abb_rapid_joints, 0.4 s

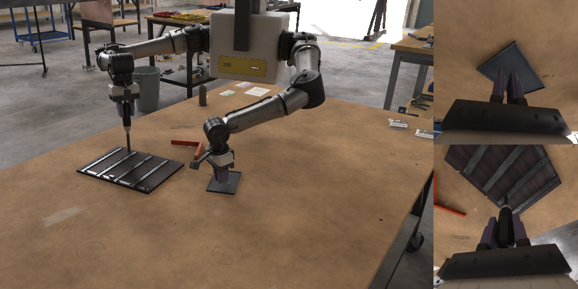R joints 72 54 -68 104 82 -96 -2, 521 -295 192, 4 4 -100, 77 -64 1, 27. L joints 82 18 -105 73 90 -78 16, 578 95 41, -10 9 -99, -64 -77 0, 10. Torso joints 281. Base. Camera 1660 472 705, -85 -31 -43, -35 94 2
T_ROB_R: MoveAbsJ [72.0,53.8,-68.1,104.4,81.6,-96.5,-2.2], vmax, fine, tool0;
T_ROB_R: g_MoveTo 27.0;
T_ROB_L: MoveAbsJ [82.0,17.7,-105.3,72.9,90.0,-78.4,16.3], vmax, fine, tool0;
T_ROB_L: g_MoveTo 9.6;
Set_torso [281.5];
Set_base [0.0,0.0,0.0];

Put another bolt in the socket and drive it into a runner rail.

T_ROB_R: MoveAbsJ [70.7,54.4,-68.5,104.7,80.8,-95.6,-2.5], vmax, fine, tool0;
T_ROB_R: g_MoveTo 0.0;
T_ROB_L: MoveAbsJ [82.0,17.6,-105.3,72.9,90.0,-78.4,16.2], vmax, fine, tool0;
T_ROB_L: g_MoveTo 9.8;
Set_base [-0.1,-0.2,0.0];
